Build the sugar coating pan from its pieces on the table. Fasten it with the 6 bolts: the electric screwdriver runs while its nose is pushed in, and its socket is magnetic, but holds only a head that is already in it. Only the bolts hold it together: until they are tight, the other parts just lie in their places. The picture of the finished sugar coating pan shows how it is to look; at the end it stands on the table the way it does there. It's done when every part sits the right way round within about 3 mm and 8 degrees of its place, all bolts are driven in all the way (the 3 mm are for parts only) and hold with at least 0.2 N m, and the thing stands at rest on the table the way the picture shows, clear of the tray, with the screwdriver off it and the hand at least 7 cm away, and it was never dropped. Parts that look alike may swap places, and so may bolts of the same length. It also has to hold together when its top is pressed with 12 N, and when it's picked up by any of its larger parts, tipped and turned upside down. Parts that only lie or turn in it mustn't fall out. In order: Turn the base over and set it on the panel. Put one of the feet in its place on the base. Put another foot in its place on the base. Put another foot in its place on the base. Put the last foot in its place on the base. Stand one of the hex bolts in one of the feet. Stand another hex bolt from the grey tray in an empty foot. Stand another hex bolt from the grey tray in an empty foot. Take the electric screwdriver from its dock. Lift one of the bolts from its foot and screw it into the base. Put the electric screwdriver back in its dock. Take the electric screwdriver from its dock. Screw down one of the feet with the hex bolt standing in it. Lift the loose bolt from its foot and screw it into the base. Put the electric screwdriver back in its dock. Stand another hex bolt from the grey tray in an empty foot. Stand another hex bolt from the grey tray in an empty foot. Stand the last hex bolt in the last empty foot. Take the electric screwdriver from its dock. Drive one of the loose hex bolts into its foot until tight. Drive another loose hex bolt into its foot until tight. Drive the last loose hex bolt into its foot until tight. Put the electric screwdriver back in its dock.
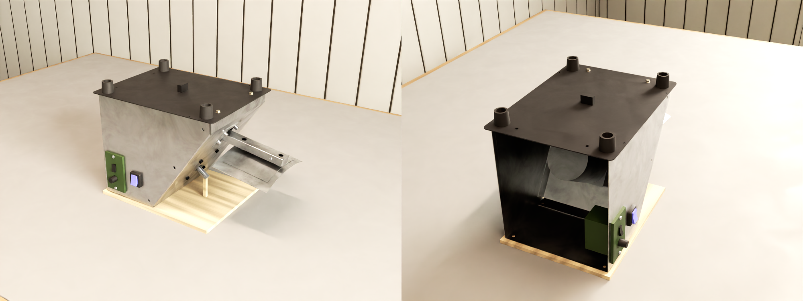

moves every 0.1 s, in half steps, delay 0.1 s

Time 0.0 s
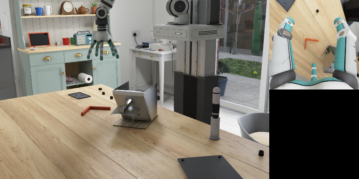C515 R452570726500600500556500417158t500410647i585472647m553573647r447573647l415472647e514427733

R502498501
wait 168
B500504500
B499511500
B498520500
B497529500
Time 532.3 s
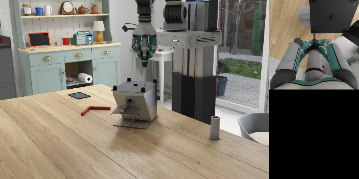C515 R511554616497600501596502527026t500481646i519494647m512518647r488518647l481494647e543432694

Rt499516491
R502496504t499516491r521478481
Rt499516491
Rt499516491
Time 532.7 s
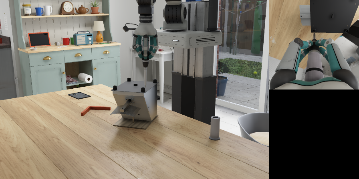C515 R511554616497600501596502527026t500481646i519494647m512518647r488518647l481494647e543432693

Rt499516491r520478482
Rt499516491
Rt499516491
Rt499516491r521478481
Rt499516491
Rt499516491
Rt499516491
Rt499516491
Rt499516491
Rt499516491
Rt499516491
Rt499516491
Rt499516491
Rt499516491r520478482
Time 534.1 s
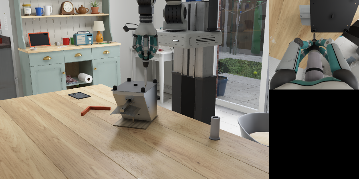C515 R512554616497600501596502527026t500481646i519494647m512518647r488518647l481494647e543432693

Rt499516491
Rt499516491
Rt499516491r521478481
Rt499516491
Rt499516491
Rt499516491
Rt499516491
Rt499516491
Rt499516491
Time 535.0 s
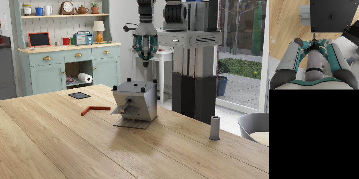C515 R512554616497600501596502527026t500481646i519494647m512518647r488518647l481494647e543432693

Rt499516491
Rt499516491
Rt499516491i476511484
Rt499516491r520478482
Rt499516491
Rt499516491
Rt499516491
Rt499516491i476510484
Rt499516491l528512480
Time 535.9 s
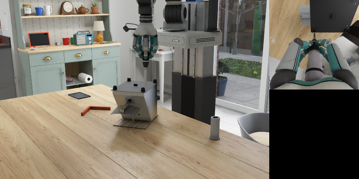C515 R512554616497600501596502527026t500481646i519494647m512518647r488518647l481494647e543432693

Rt499516491r520478481
Rt499516491
Rt499516491
Rt499516491
Rt499516491
Rt499516491
Rt499516491
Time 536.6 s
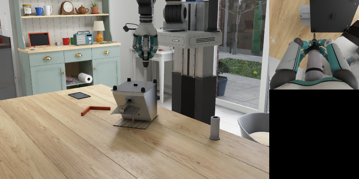C515 R512554616497600501596502527026t500481646i519494647m512518647r488518647l481494647e543432693

Rt499516491
Rt499516491
R501496503498502499500t499516491
R496496502498512499500t499516491
R490496500500524500500t499516491
R487498501500534500500t499516491
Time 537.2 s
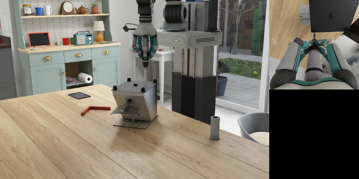C515 R511554616498600501598502521026t500481646i519494647m512518647r488518647l481494647e543432693

R487498501500540500500t499516491
R489498502498544499500t499516491
R490496500498546499500t499516491
R490494500500546500500t499516491
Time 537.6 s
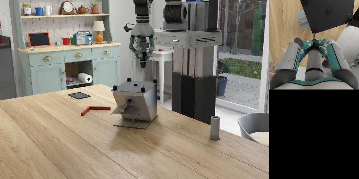C515 R508555615499600501600501491026t500481646i519494647m512518647r488518647l481494647e541433692

R489494502500546500500t499516491
R489496502500544500500t499516491
R490496500500544500500t499516491
R490498500499546502500t499516491
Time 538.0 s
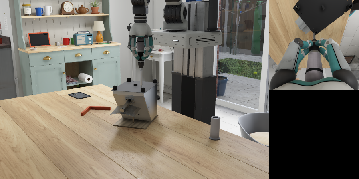C515 R506555615499600501591501458026t500481646i519494647m512518647r488518647l481494647e540434692

R489498502499546502500t499516491
R491498503500544500500t499516491
R492498502500544500500t499516491
R492500502500546500500t499516491
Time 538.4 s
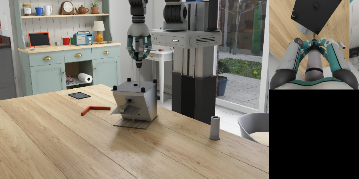C515 R503555614499600502571502430026t500481646i519494647m512518647r488518647l481494647e539435691

R490502500498546499500t499516491
R490504500498544499500t499516491
R490506500500542500500t499516491
R492506502500536500500t499516491
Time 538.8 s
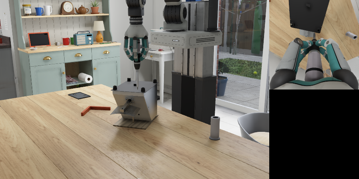C515 R501556614500600501543501410026t500481646i519494647m512518647r488518647l481494647e538436690

R494504501500528500500t499516491
R498500503500516500500t499516491
Rt499516491
Rt499516491
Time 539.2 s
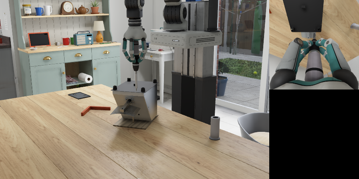C515 R500558614500600502527502404026t500481646i519494647m512518647r488518647l481494647e537437689

R501496503t499516491
Rt499516491
Rt499516491
Rt499516491
Rt499516491
Rt499516491
Rt499516491
Rt499516491
Rt499516491
Rt499516491
Rt499516491
Rt499516491r521478481
Rt499516491
Rt499516491
Rt499516491
Rt499516491
Rt499516491
Rt499516491
Rt499516491
Rt499516491
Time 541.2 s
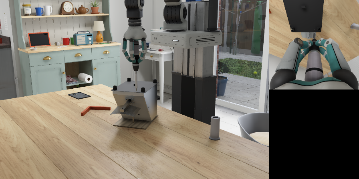C515 R500558614500600502527502404026t500481646i519494647m512518647r488518647l481494647e537437688

Rt499516491
Rt499516491
Rt499516491
Rt499516491
Rt499516491
Rt499516491
Rt499516491
Rt499516491i476510485
Rt499516491
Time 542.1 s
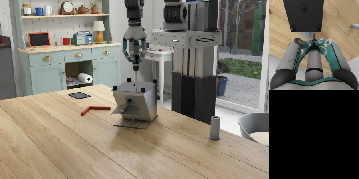C515 R500558614500600502527502404026t500481646i519494647m512518647r488518647l481494647e537437688

Rt499516491
Rt499516490l528511480
Rt499516490
Rt499516490
Rt499516491
Rt499516491i476510484
Rt499516491
Rt499516491
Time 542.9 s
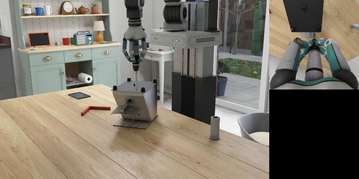C515 R500558614500600502527502404026t500481646i519494647m512518647r488518647l481494647e537437688

Rt499516491
Rt499516491
Rt499516491
Rt499516491
R503496507t499516491
R507498514t499516491
R509500523t499516491
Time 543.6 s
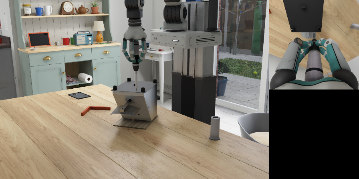C515 R500558614500600502527502404026t500481646i519494647m512518647r488518647l481494647e537437689

R509500526t499516491
R507500522t499516491
Rt499516491
Rt499516491
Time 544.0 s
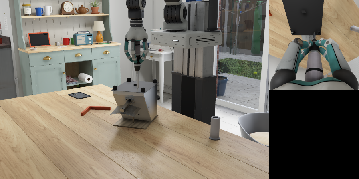C515 R502559618500600502527502404026t500481646i519494647m512518647r488518647l481494647e538435691

Rt499516491
Rt499516491
Rt499516491
Rt499516491
Rt499516491
Rt499516491
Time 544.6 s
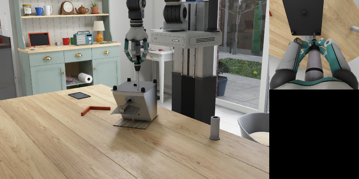C515 R502559618500600502527502404026t500481646i519494647m512518647r488518647l481494647e538435691

Rt499516491
R501498503t499516491
R501500503t499516491
R501500503t499516491
R499500504t499516491
R499500504t499516491
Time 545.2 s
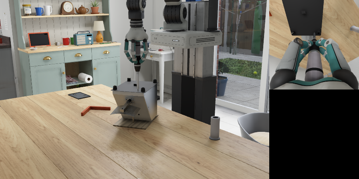C515 R502560618500600502527502404026t500481646i519494647m512518647r488518647l481494647e538435691

R502500504t499516491
R502500504t499516491
R501500503t499516491
Rt499516491
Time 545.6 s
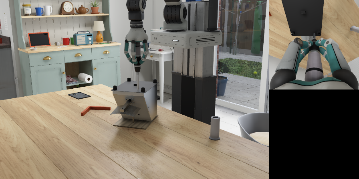C515 R502561618500600502527502404026t500481646i519494647m512518647r488518647l481494647e537436690

Rt499515491
Rt499515491l528512480
Rt499516491
Rt499516491
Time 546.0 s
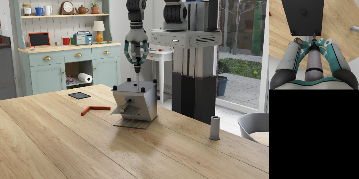C515 R502561618500600502527502404026t500481646i519494647m512518647r488518647l481494647e537436690

Rt499515491
Rt499515491
Rt499515491
Rt499515491m478477478
Rt499515491
Rt499515491
R502498504t499515491
Rt499515491
R502498504t499515491
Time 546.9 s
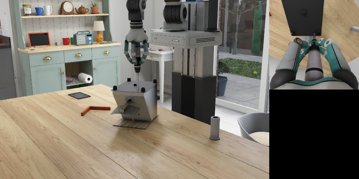C515 R502561618500600502527502404026t500481646i519494647m512518647r488518647l481494647e537436690

R501498503t499515491
Rt499515491
Rt499515491
Rt499515491
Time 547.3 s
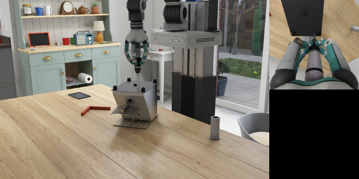C515 R502561618500600502527502404026t500481646i519494647m512518647r488518647l481494647e537436690

Rt499515491
Rt499515491
Rt499515491
Rt499515492r520477481
Rt499515492
Rt499515492
Rt499515491
R502494504t499515491
Rt499515491r521477480
Rt499515491r521477481
